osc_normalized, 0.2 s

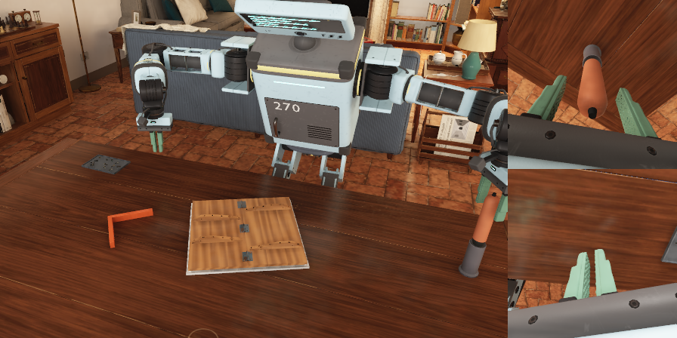R 350 -440 111, 1 1 -100, 34 -94 0, 9. L 500 564 205, 0 0 -100, -90 -44 0, 65. Base. Camera 1484 321 784, -82 -29 -50, -34 94 1

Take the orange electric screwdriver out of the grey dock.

[0.000, 0.000, 0.000, 0.000, 0.000, 0.000, 0.83, 0.002, 0.003, -0.090, 0.000, 0.000, 0.000, -0.19, 0.000, 0.000, 0.000]
